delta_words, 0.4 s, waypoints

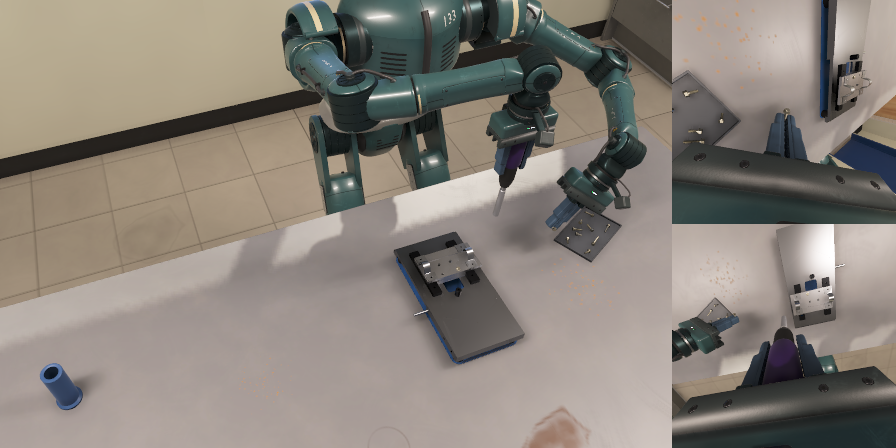R 324 781 839, -1 100 0, -93 -1 -36, 35. L 476 1004 890, -55 80 -24, -83 -56 5, 3. Base. Camera 1091, 0 75 66, 100 0 0

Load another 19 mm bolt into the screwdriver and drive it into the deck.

R right 16 down 7 away 13 tipaway 0 close 35 L left 52 up 24 near 8 tipnear 33 cw 23 tipleft 11 close 3 B500500500
